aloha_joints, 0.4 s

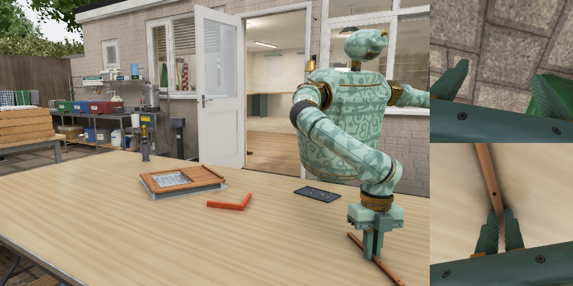R joints 93 50 -107 53 -102 80 2, 578 -486 776, 0 1 -100, 40 92 1, 10. L joints 74 62 -58 120 129 -129 129, 440 299 921, 0 0 -100, -50 87 0, 86. Torso joints 253. Base. Camera 1006 -1111 1182, -88 43 -19, 44 90 -2
[1.298, 1.087, -1.005, 2.086, 2.257, -2.249, 2.257, 0.78, 1.615, 0.879, -1.865, 0.919, -1.784, 1.400, 0.033, 0.09, 0.253, 0.000, 0.000, 0.000]

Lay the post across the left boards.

[1.298, 1.088, -1.005, 2.086, 2.257, -2.249, 2.257, 0.78, 1.633, 0.888, -1.870, 0.937, -1.793, 1.415, 0.036, 0.06, 0.253, 0.000, 0.000, 0.000]
